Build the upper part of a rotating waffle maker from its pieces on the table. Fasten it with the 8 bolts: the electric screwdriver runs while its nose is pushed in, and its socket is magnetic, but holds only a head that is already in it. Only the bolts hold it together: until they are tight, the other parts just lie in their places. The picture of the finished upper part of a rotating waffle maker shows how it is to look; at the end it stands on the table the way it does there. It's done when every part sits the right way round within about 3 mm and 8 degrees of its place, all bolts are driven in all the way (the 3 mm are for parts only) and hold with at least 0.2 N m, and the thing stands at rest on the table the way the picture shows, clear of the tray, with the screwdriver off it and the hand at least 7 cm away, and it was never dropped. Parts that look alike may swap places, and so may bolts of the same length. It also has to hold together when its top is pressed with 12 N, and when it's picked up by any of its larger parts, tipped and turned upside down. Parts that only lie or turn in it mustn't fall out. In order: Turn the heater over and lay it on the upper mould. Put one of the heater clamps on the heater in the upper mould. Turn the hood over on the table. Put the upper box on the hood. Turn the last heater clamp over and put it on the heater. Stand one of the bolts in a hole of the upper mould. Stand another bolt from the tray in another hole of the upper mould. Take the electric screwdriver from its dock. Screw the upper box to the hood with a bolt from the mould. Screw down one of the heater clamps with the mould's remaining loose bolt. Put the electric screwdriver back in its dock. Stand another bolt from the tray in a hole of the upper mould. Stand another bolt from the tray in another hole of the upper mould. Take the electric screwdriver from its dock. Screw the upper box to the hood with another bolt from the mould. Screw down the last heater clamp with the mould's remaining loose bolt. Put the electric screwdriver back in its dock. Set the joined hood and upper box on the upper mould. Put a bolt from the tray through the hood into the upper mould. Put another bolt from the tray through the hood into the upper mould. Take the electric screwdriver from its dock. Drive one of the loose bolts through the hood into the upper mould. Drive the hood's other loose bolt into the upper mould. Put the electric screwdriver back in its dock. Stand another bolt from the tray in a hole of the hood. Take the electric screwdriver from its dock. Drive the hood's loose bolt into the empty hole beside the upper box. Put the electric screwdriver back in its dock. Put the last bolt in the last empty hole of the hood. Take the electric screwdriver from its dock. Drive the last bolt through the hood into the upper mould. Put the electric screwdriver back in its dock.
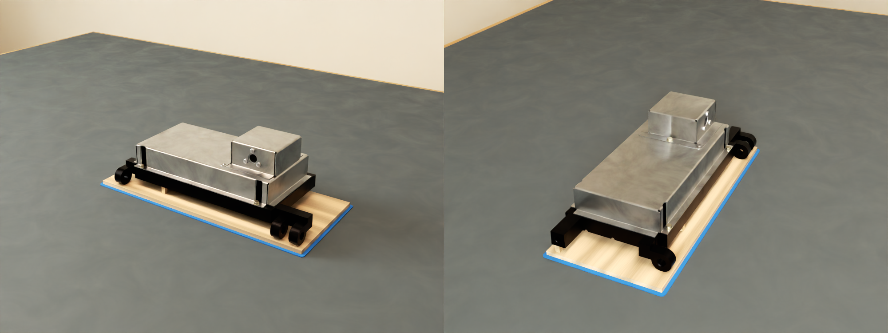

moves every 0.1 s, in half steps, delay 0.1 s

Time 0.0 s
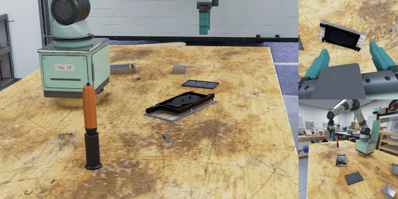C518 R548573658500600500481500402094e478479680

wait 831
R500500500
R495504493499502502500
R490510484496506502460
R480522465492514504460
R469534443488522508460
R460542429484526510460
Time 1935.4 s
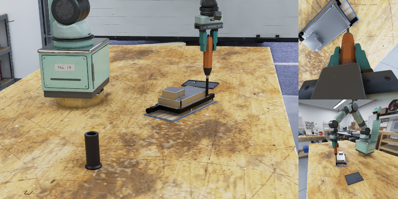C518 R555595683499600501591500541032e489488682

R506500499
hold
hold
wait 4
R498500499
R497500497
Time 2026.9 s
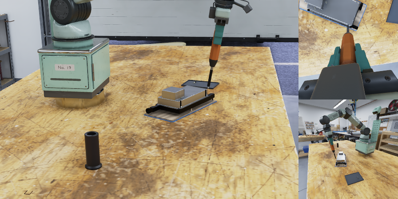C518 R562586677487598512513489599032e494500663

hold
hold
hold
hold
hold
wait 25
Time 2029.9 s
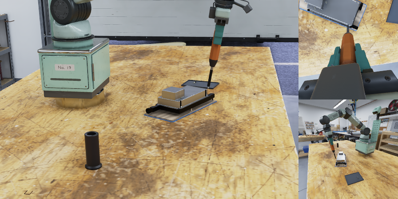C518 R562586677487598512513489599032e494500663

hold
hold
hold
hold
hold
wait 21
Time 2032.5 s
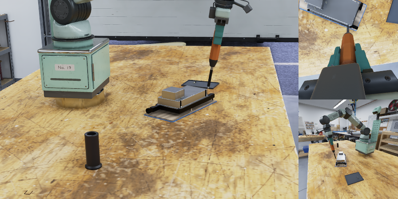C518 R562586677487598512513489599032e494500663

hold
hold
hold
hold
hold
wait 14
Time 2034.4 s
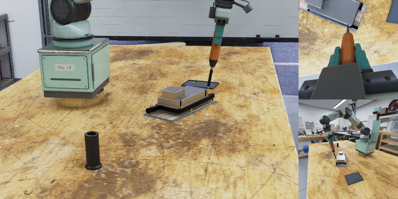C518 R562586677487598512513489599032e494500663

hold
hold
hold
hold
hold
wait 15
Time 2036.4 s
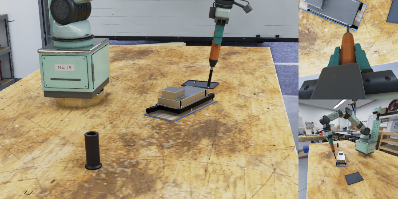C518 R562586677487598512513489599032e494500663

hold
hold
hold
hold
hold
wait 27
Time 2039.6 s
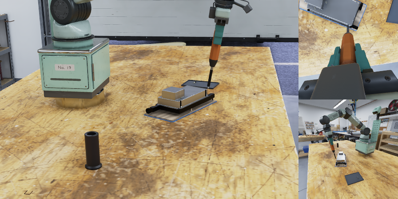C518 R562586677487598512513489599032e494500663

hold
hold
hold
hold
hold
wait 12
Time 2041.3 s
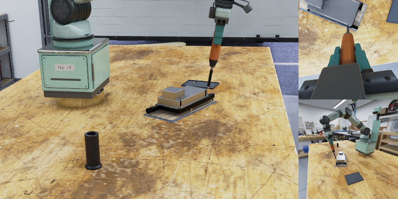C518 R562586677487598512513489599032e494500663

hold
hold
hold
hold
hold
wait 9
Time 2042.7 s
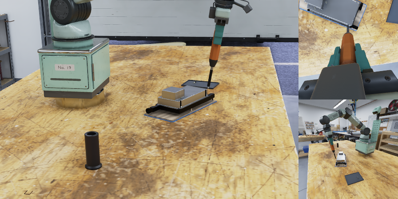C518 R562586677487598512513489599032e494500663

hold
hold
hold
hold
hold
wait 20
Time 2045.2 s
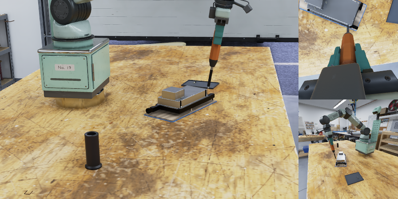C518 R562586677487598512513489599032e494500663

hold
hold
hold
hold
hold
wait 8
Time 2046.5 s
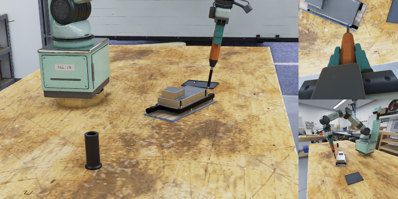C518 R562586677487598512513489599032e494500663

hold
hold
hold
hold
hold
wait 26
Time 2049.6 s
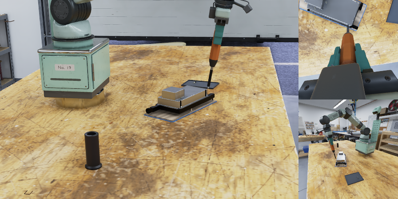C518 R562586677487598512513489599032e494500663

hold
hold
hold
hold
hold
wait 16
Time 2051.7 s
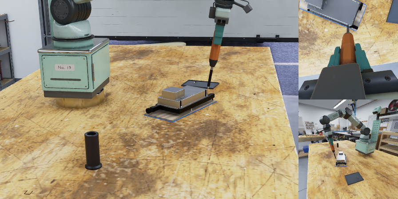C518 R562586677487598512513489599032e494500663

hold
hold
hold
hold
hold
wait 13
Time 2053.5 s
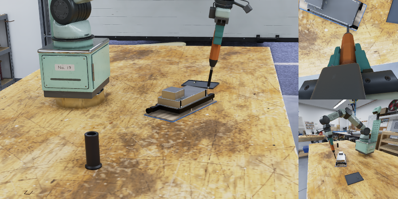C518 R562586677487598512513489599032e494500663

hold
hold
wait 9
R500494500499504502500
R497492500499510502500
R493490502497520500500
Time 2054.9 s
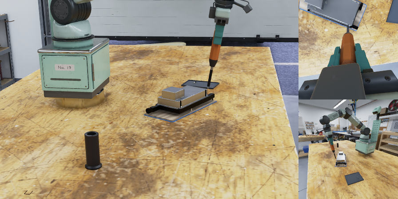C518 R562585677486598512515490598032e493500664

R490490502496528502500
R488490505495534503500
R486490507493538505500
R485492506492538504500
R486492507493538502500
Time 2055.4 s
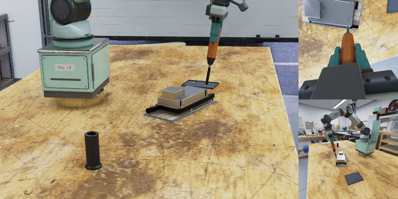C518 R559584678487599511542495591032e491495667

R485494506495538503500
R485494506495538503500
R485494506495538503500
R484494507493538502500
R484494507493540502500
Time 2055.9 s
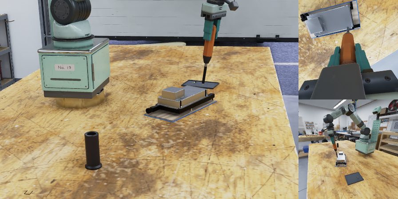C518 R555583680489599510573501568032e487490670

R485494506495540503500
R485494503495538503500
R484494507496538502500
R482496506494538501500
R483496504495540503500
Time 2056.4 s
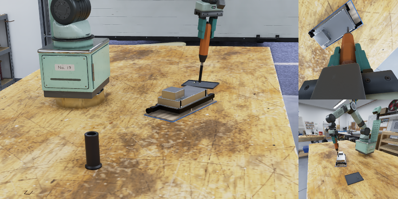C518 R551582682491599509591505542032e484485675

R483496504495538503500
R485494506496538502500
R485496506496538502500
R484496507496540502500
R484496507494538501500
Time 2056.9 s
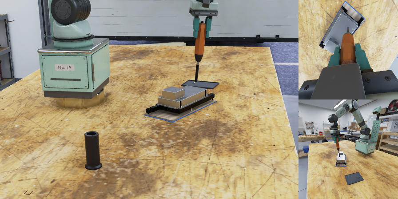C518 R547582683492599508599508507032e481482679

R482496506494540501500
R483496504496540502500
R485496506496538502500
R485496506496538502500
R484498507496538502500
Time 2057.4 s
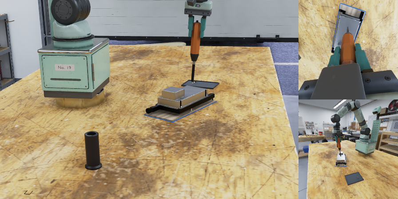C518 R542581685493600506596508472032e477478683

R483498504496540502500
R485498506497538500500
R486496504497538500500
R485498506497540500500
R484498507496540502500
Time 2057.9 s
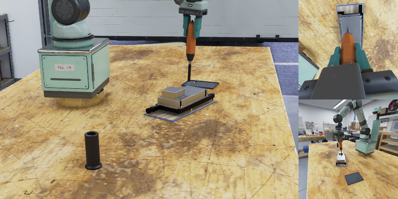C518 R538581687495600505577507437032e474476687

R484500507496540502500
R485500506497538500500
R485500506497538500500
R484498507497540500500
R485498506497538500500
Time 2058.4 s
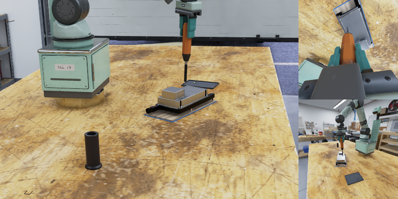C518 R534582688496600504549505413032e471473690

R485500506497538500500
R483500504497538500500
R483500504497538497500
R485500503497540497500
R485500506497540500500
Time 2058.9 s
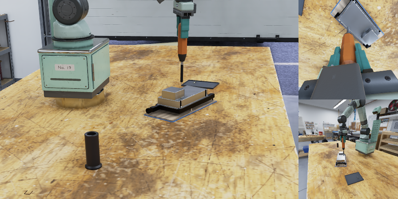C518 R530582690498600502520503402032e468472693

R486500507499538502500
R484502507498538499500
R485504506498540499500
R485504506498540499500
R486504504498538499500
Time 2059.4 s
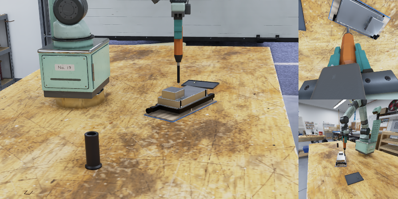C518 R526583691499600501484501401032e466470696

R488506505498536499500
R489508504498532499500
R492508504500522500500
R496506502500514500500
R497504500
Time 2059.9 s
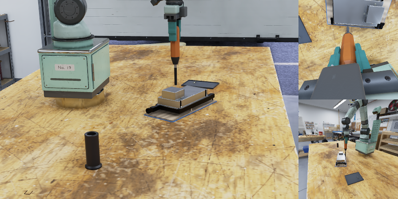C518 R523586692500600501458501409032e465470698

hold
hold
hold
hold
hold
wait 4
